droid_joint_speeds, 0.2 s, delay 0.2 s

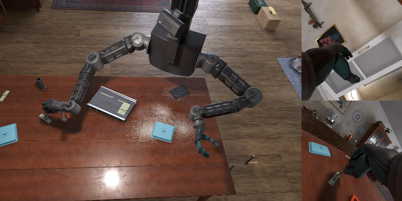R joints 59 50 -66 63 6 -92 100, 610 -640 153, 1 -52 -85, 7 -85 52, 25, tips 16 28 123, 22 65 125, 4 71 124, -12 65 122. L joints 80 67 -92 125 -10 -86 7, 577 390 352, 42 91 0, -91 42 0, 75, tips 15 -2 125, 21 -92 126, 4 -92 125, -12 -92 122. Torso joints 411. Base. Camera 1176 179 1419, -58 -15 -80, -35 93 8

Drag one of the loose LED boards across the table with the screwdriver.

[0.04, -0.10, 0.08, 0.07, 0.08, -0.16, -0.06, 0.89, 0.000, 0.000, 0.000, 0.000, 0.000, 0.000, 0.000, 0.000, 0.000, 0.000, 0.000, 0.000, 0.00, 0.00, 0.00, 0.00, 0.00, 0.00, 0.00, 0.22, 0.000, 0.000, 0.000, 0.000, 0.000, 0.000, 0.000, 0.000, 0.000, 0.000, 0.000, 0.000, 0.000, 0.000, 0.000, 0.00]
